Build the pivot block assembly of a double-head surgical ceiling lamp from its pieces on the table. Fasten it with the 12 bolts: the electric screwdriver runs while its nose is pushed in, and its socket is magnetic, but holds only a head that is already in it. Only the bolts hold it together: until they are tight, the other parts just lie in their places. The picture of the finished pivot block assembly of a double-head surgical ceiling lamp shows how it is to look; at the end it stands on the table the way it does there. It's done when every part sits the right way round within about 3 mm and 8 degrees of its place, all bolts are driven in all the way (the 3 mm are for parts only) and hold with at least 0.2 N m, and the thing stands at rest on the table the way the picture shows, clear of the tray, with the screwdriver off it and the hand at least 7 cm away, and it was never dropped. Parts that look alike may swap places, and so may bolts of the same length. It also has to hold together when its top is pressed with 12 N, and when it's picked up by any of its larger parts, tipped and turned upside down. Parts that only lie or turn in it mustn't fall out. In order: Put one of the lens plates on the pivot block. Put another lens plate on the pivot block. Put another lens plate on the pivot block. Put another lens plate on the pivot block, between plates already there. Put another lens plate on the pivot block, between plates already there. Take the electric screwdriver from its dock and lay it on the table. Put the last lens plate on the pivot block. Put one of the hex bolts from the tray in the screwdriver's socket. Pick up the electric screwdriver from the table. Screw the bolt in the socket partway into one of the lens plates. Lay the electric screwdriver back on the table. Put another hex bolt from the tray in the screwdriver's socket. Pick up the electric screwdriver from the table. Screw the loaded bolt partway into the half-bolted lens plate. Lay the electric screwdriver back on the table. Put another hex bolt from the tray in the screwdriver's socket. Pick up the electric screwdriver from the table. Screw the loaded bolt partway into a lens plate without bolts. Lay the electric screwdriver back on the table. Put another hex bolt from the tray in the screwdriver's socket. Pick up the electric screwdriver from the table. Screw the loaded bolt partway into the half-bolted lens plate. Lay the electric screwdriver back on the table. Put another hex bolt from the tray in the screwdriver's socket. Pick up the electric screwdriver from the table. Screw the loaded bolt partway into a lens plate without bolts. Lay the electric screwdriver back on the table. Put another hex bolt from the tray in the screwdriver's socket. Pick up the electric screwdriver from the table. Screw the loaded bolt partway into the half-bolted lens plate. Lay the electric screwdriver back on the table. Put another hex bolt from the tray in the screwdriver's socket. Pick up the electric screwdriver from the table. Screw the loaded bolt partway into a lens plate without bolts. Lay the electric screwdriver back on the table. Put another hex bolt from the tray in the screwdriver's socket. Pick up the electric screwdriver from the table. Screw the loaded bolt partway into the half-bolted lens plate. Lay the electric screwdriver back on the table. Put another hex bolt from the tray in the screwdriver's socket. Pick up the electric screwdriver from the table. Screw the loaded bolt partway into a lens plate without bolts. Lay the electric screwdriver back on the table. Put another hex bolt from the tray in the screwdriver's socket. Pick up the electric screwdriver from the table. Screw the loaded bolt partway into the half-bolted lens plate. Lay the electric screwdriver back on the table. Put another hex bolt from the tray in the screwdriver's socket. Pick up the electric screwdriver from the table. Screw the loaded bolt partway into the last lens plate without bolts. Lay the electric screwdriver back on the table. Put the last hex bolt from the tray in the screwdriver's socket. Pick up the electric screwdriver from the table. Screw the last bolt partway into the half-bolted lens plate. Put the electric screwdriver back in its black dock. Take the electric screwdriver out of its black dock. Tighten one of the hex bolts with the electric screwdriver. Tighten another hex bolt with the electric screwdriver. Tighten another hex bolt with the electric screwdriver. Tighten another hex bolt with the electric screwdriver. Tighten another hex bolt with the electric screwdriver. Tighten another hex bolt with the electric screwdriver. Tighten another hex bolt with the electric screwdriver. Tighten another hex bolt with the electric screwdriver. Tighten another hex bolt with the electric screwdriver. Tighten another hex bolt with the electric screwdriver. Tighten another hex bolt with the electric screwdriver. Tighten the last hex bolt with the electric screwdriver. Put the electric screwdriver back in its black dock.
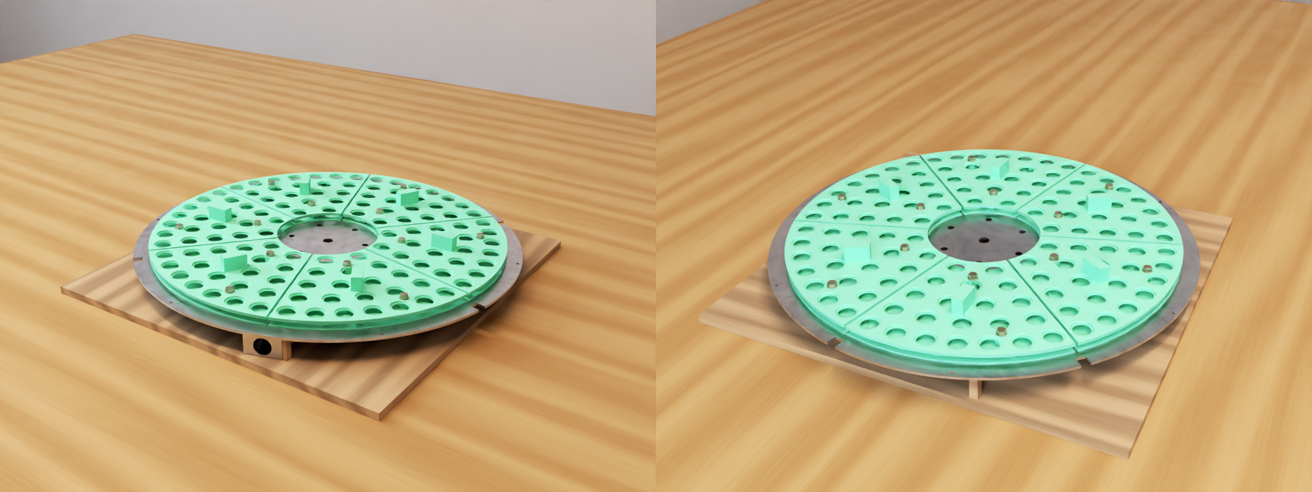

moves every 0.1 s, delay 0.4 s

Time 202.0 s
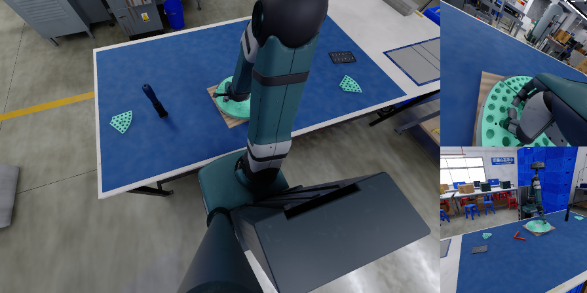C569 R506661384478597508511494599000t518538606i519556607m506545563e524532314

hold
Rm500501500
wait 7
R501499500499500500500
R502499500499501500500
R503500500
R504500501500501500500
R504500501
R503500501500501500500
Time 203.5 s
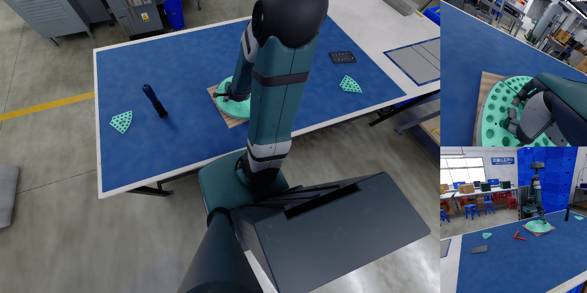C569 R507661384478597508511495599000t518538606i519556607m506545563e524532314

R502500500
hold
hold
hold
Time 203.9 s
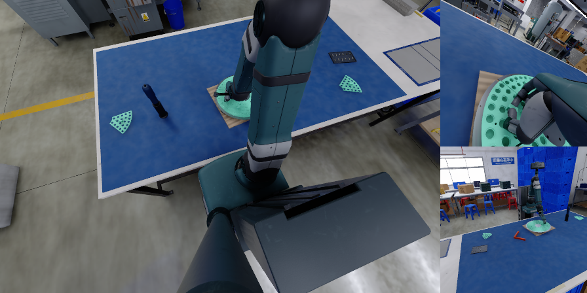C569 R508661384479597508512495599000t518538606i519556607m506545563e525532314

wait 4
Rt500502499i500497498
Rt500501500i500499500
Rt500498500i500502500
Rt500496501i500504500
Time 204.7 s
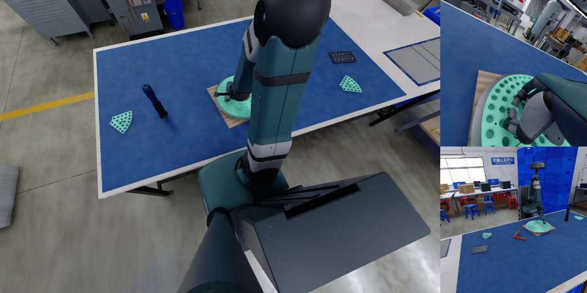C569 R508661384478597508513495599000t518538606i519556607m506545563e525532314

hold
Rt500498500
Ri500501500m500499505
Rt500499499m500498507
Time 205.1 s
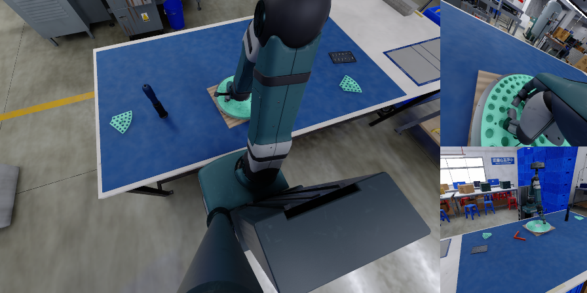C569 R508661384478597508513495599000t518536606i519558608m506545563e525532314

Rt500499500m500498507
Ri499501500m500500506
R500499500m500500505
R500498500
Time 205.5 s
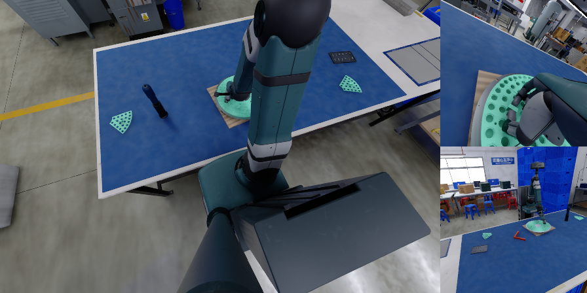C569 R508661384478597508513495599003t518534606i519560607m506545565e525532314

R500496500t500499500i500501500
R500493500
R500490499t500496500i500503500
R500486499
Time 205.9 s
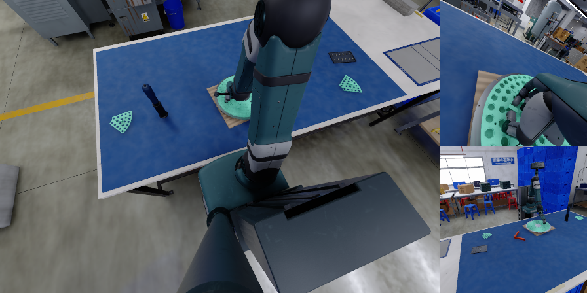C569 R508660384478597508513495599004t518533606i518561608m506543573e525532313

R500484499t500496500i500503500
R499484500
R499487500
R500492500
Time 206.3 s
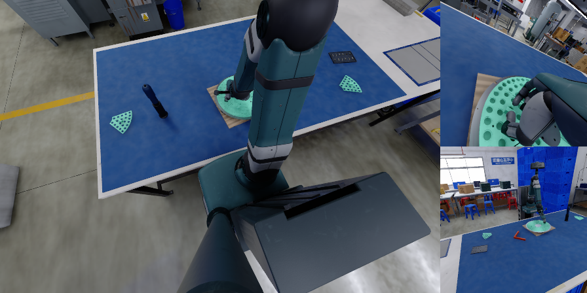C569 R508657384478597508513495599007t518531606i518563608m506543574e525531311

hold
hold
hold
hold
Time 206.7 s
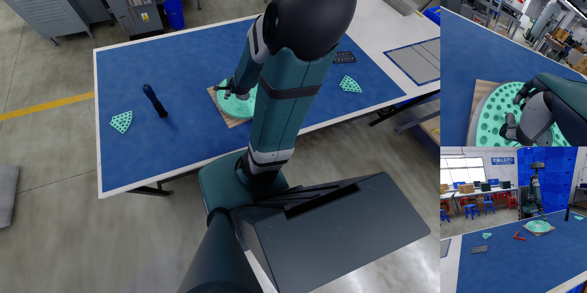C569 R508651384478597508513495599011t518528606i518565608m506543574e526528304

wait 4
R500494500
R500486500
R500473502500499499500
R500461505500498498500
R499453511500497497500
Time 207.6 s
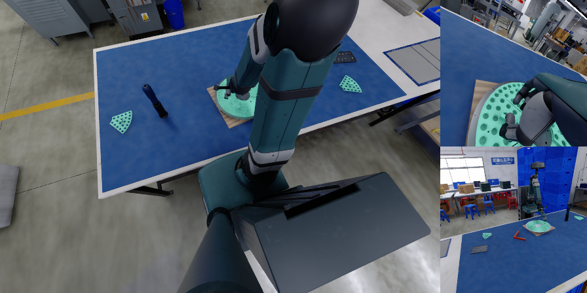C569 R508651384478597507513495599011t518528606i518565608m506543574e527528303

R498450517499494495500
R497451523498492493500
R496454527498491492500
R496456527498491492500
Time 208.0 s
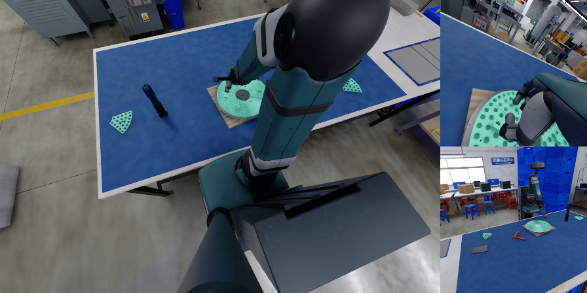C569 R508638385480598507511495599011t518528606i518565608m506543574e528526294

R496458526498491492500
R496462523498491493500
R497469520499493494500
R497477515500495496500
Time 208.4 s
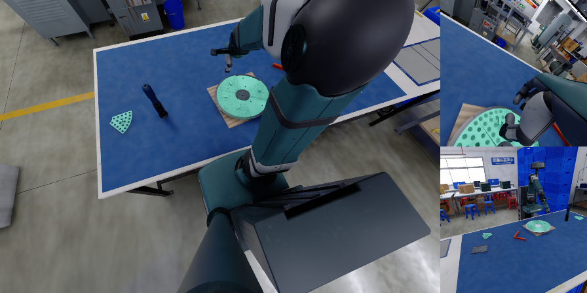C569 R507618395489599503499497600011t518528606i518565608m506543574e529525287

R498485510500496497500
R499491506
hold
hold
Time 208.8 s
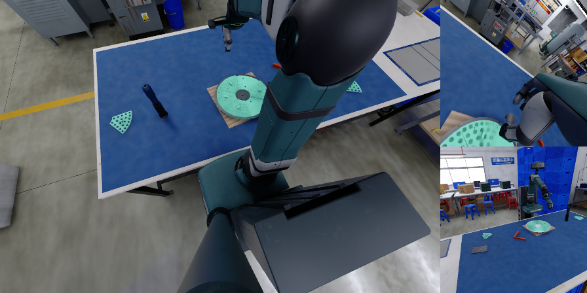C569 R507603404498600500487500599011t518528606i518565608m506543574e528525291

hold
hold
B498500500
B487500500
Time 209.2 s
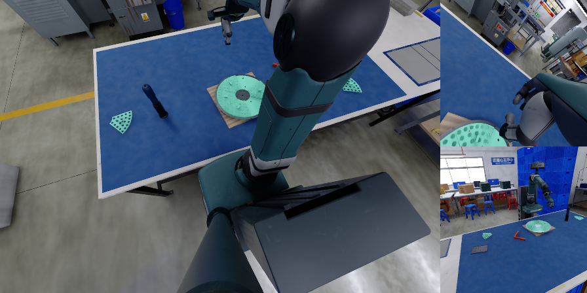C569 R506600406500600500484500599011t518528606i518565608m506543574e528526293

R500500499 B472500499
R502498497 B461500498
B459500498
B469500498
B485500499
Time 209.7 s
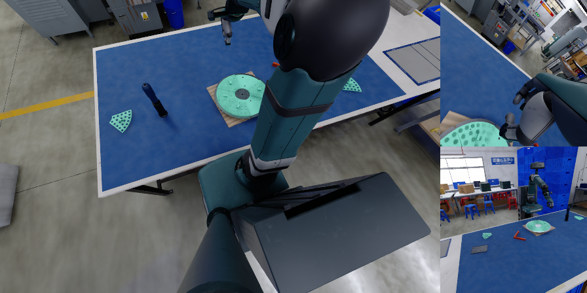C569 R507601406500600499485501599011t518528606i518565608m506543574e528526294

R499501502499500500500
R498502503
R499500500
hold
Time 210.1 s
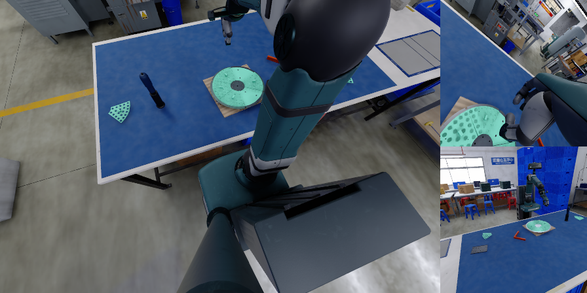C568 R506599407500600500485500599011t518528606i518565608m506543574e527526295

hold
hold
hold
hold
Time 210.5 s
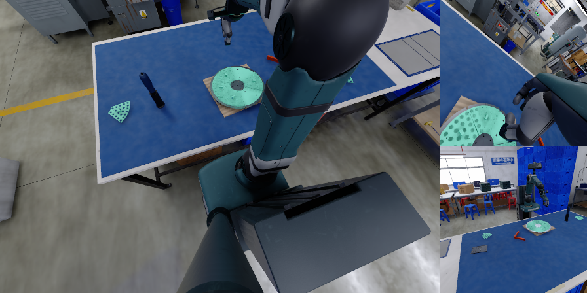C569 R506600406500600499485501599011t518528606i518565608m506543574e528526294

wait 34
Rt499498500i499503500
R494501503500499500500t499495500i499505500
R485503506500497500500
R471506512500494499500
R459508518500491499500
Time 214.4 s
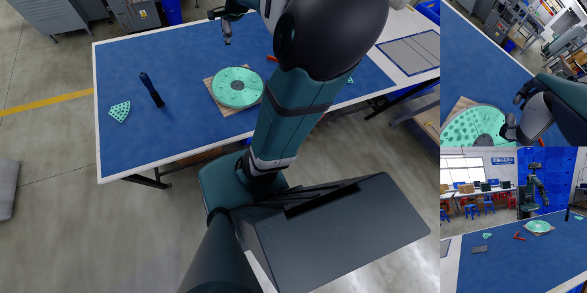C569 R506600406500600499485501599011t518528606i518565608m506543574e528526294

R450510520500490500500
R446511518501490500500
R444511515501490500500
R444512514501490500500
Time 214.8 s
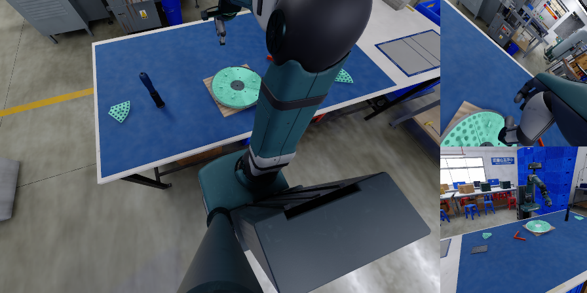C569 R498602410501600499478501598018t517523606i517570608m506543574e526527298

R444513510501490500500
R443513505501490500500
R443513500501490500500
R444513497501490500500
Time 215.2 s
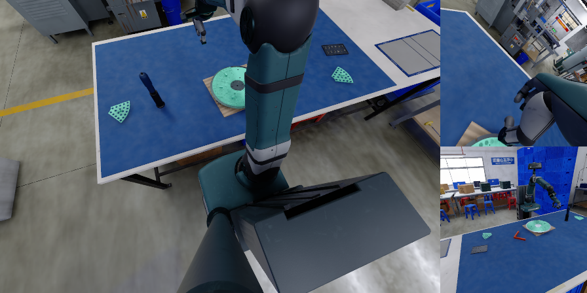C569 R477606418502600499464501593019t517523606i517570608m506543574e519531310

R444514494501491500500
R443514492501491500500
R442515488501490500500
R444516485501490500500
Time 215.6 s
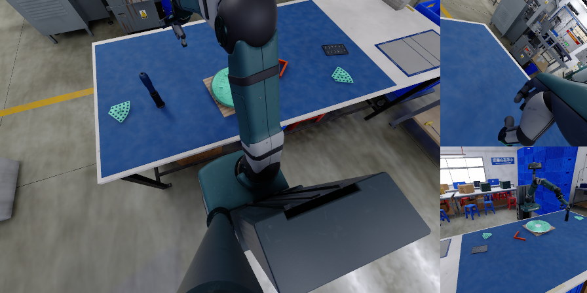C569 R454612420503600500451501587019t517523606i517570608m506543574e510537319

R446516483501491500500
R447516481500491500500
R449517478500491500500
R451518476501491500500
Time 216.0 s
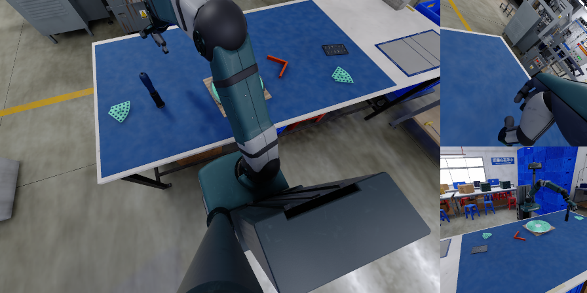C569 R431618417504600502439501579019t517523606i517570608m506543574e500544324

R452519473501491501500
R454520471501491501500
R456520468501491500500
R457521466501491500500
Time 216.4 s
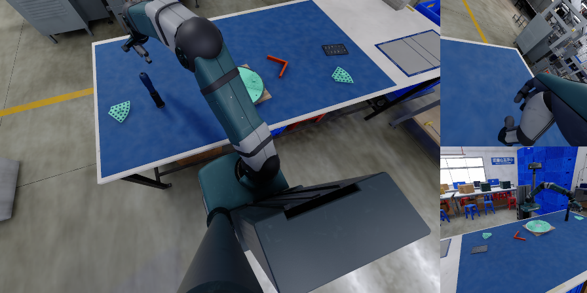C569 R409625409504600502429502571019t517523606i517570608m506543574e489552326

R459522464501491500500
R462521463501491500500
R465521460500491500500
R467520458500492500500
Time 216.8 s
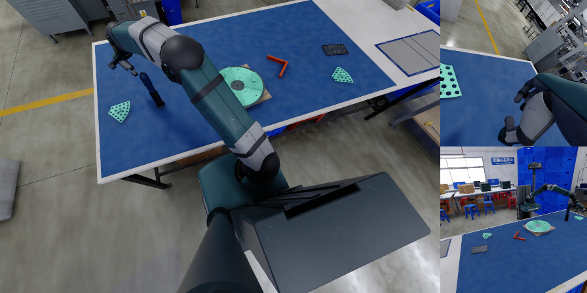C569 R390633398504600504420501560019t517523606i517570608m506543574e479559324

R472522461500492500500
R476523468501493500500
R483526477
R490529485500498501500
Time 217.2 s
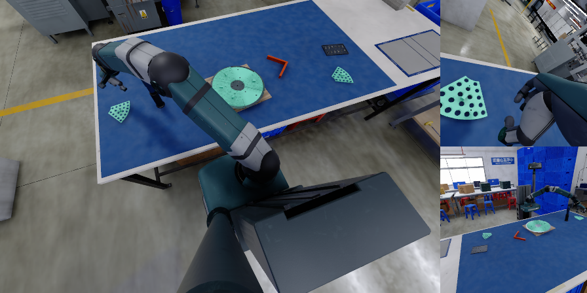C569 R375643382504600505413501549019t517523606i517570608m506543574e471565321

R495525491
R498519496500499500500
R499510499
hold
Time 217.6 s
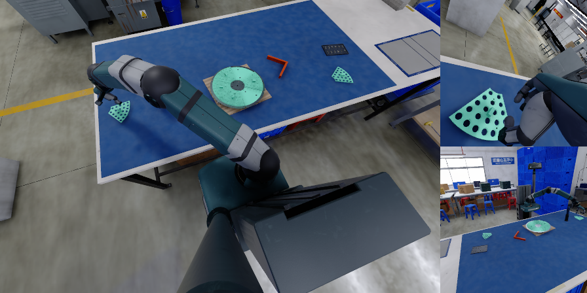C569 R366653371504600506409501542019t517523606i517570608m506543574e465570317

hold
hold
hold
hold
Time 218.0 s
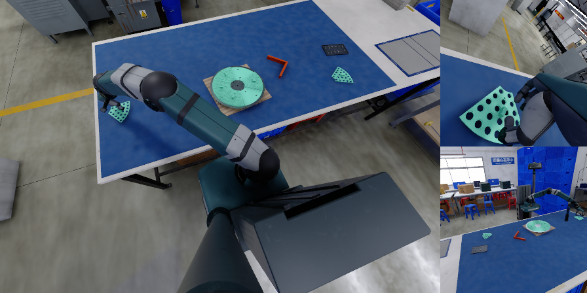C569 R365660369504600506409501541019t517523606i517570608m506543574e463574317

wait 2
R500502500
R499508500
R499513500
R499513500
R499511500
R499509500
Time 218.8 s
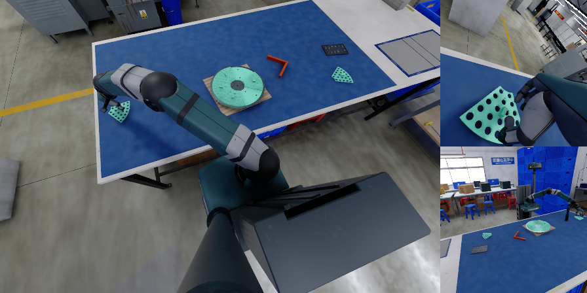C569 R365660369503600506409501541019t517523606i517570608m506543574e463574317

R500508500
hold
hold
R500500500
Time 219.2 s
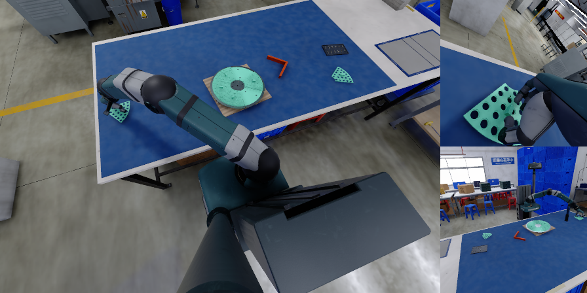C569 R364666369503600506409501541019t517523606i517570608m506543574e461577317

hold
hold
Rt500505500i500495500
hold
Ri501495500
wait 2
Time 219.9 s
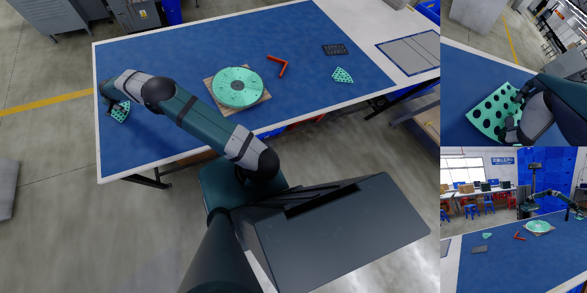C569 R364667369503600506409501541019t517523606i517570608m506543574e461578317

Rt501501500i500499500
Rt500498500i500498500
Rt501503498i501494497m500500498
Rt501508497i502490496m500500497
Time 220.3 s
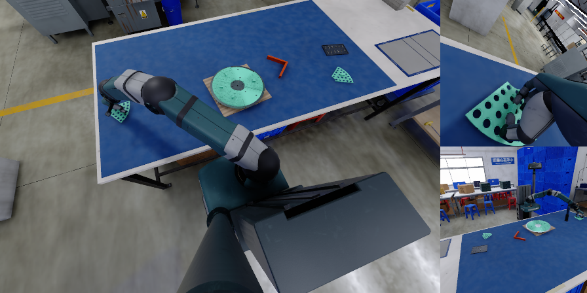C569 R364667369503600506409501541010t517529606i518565608m506543574e461578317

Rt501512495i502487494m500500497
Rt501514494i502487494m500500497
Rt501513494i502488494m500500497
Rt501514494i502487494m500500497
Rt500511495i502488495m500500497
Rt500509496i502490496m500500497
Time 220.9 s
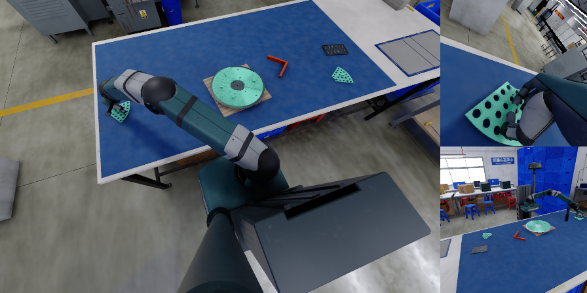C569 R364667369503600506409501541006t518531606i518560606m507543571e461578317

Rt500506496i502492496m500500497
Rt500504497i501494497m500500497
Rt499502498i500496498
Rt499501499m500501498
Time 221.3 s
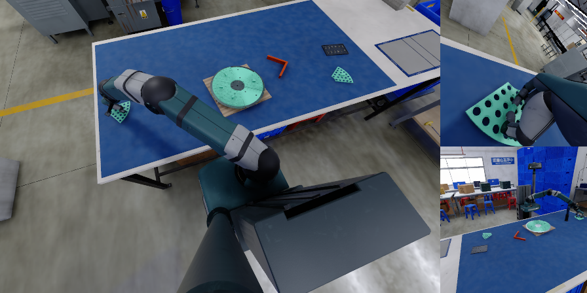C569 R364667369503600506409500541005t518532607i518560608m507544567e461578317

Rt499500499i501497499m500501500
R500501501501499500500m500501501
R501501501502497499500m500500503
R501500500504494498500t499502499
R500500500506491498500t499503499i500496498m500500501
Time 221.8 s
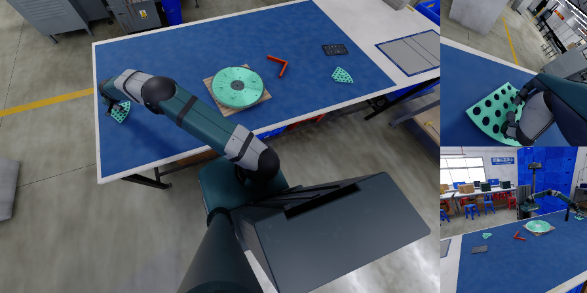C569 R364667369503600506409500541006t518532606i518560608m507544564e461578317

R499500499507490498500i500495498m500500498
R499500499508489498500i500496498
R500501500508489498500t499501498
R500501500508490498500t499501499
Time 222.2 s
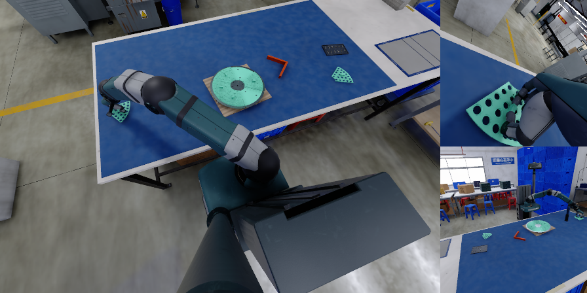C569 R365667370505599512406500534006t518531606i518560608m507544566e461578317

R500501500508490498500t499500499i501497498
R500500499509490499500t499501499i501496498m500500501
R500500499509490499500t499502499i501495498m500501500
R500500499509490499500t499504499i501494498
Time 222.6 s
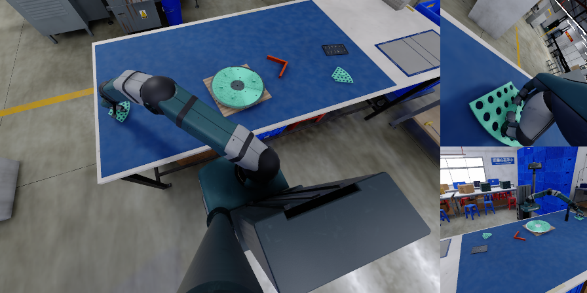C569 R364667370505597523402500521006t518532606i518560607m507544564e461577317

R499500499509490500500t499504498m500500499
R500500499509491500500m500500499
R500500500508492500500t499502498i501495498
R500500501507494500500t499501499m500500499
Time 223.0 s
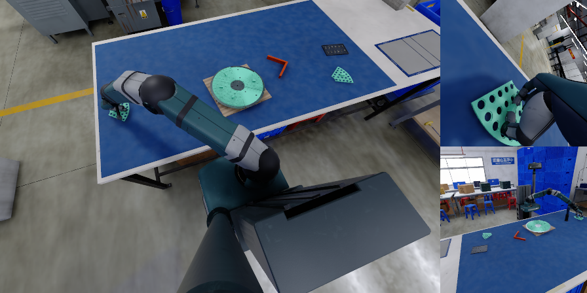C569 R364667370502594535400500506006t518531606i518560607m507545564e461576316

R500500500505496500500i500497499
Rt500501500i500499500m500500501
R500500500501499500500t500499500i500502500m500500501
Rt500496502i500503500
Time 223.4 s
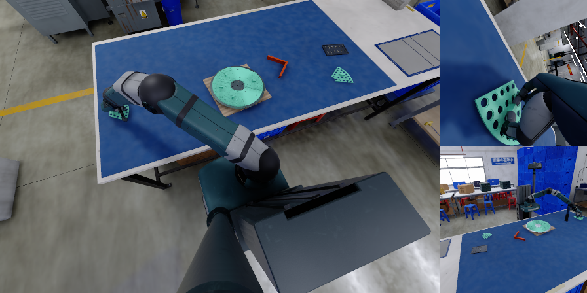C569 R364666371498589546400500494006t518532606i518560608m507545563e462574315

Rt500495500i500504500
hold
Rt500498499
Rt500500499
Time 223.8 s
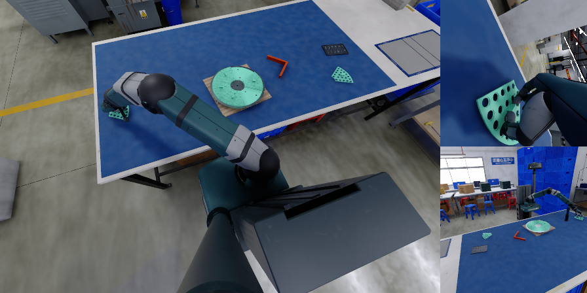C569 R364666371496587549400501491007t518531607i518562608m507545564e462574315

Rt500501500i500501500
Rt500501500
hold
hold
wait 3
